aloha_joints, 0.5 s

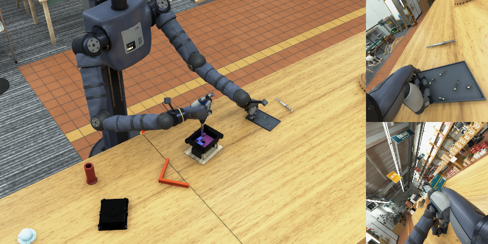R joints 26 20 -26 92 112 -34 14, 576 -8 267, -12 99 11, 99 11 12, 0, tips 69 93 80, 21 37 75, 5 29 65, -11 28 64, -28 40 74. L joints 50 -2 -14 38 -28 -96 119, 655 274 -2, 17 6 -98, 29 -96 0, 1, tips 17 -35 106, 18 -59 108, 7 -44 74, -10 -40 66, -22 -39 60. Torso joints 680. Base. Camera 1418 -1171 1415, -48 56 -67, 76 65 -1
[0.868, -0.034, -0.241, 0.663, -0.490, -1.677, 2.077, 0.01, 0.017, -0.035, 0.106, 0.018, -0.059, 0.108, 0.007, -0.044, 0.074, -0.010, -0.040, 0.066, -0.022, -0.039, 0.060, 0.453, 0.354, -0.447, 1.600, 1.948, -0.597, 0.241, 0.00, 0.069, 0.093, 0.080, 0.021, 0.037, 0.075, 0.005, 0.029, 0.065, -0.011, 0.028, 0.064, -0.028, 0.040, 0.074, 0.680, 0.000, 0.000, 0.000]

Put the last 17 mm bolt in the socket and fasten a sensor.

[0.863, -0.032, -0.240, 0.674, -0.488, -1.683, 2.073, 0.00, 0.018, -0.040, 0.104, 0.019, -0.053, 0.105, 0.007, -0.044, 0.069, -0.010, -0.040, 0.060, -0.020, -0.039, 0.054, 0.457, 0.358, -0.451, 1.603, 1.943, -0.594, 0.247, 0.00, 0.064, 0.095, 0.079, 0.021, 0.037, 0.070, 0.005, 0.031, 0.059, -0.011, 0.030, 0.059, -0.028, 0.040, 0.072, 0.680, 0.000, 0.000, 0.000]
